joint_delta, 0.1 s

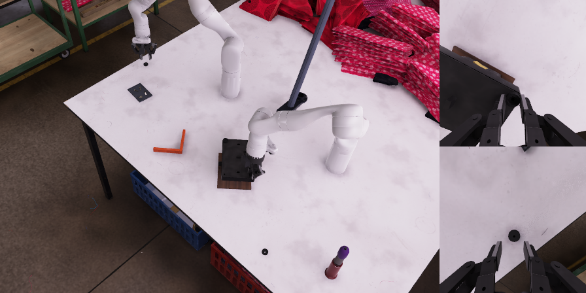R joints -62 42 14 96 -13 44 127, 226 -793 59, 0 0 -100, 71 -70 0, 37. L joints -12 46 -65 106 48 61 125, 428 137 126, 0 0 -100, 31 95 0, 24. Camera 1298 722 1573, -47 -42 -78, -69 72 3

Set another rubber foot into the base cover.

R500504499500499497500500 L501501501501501499499514
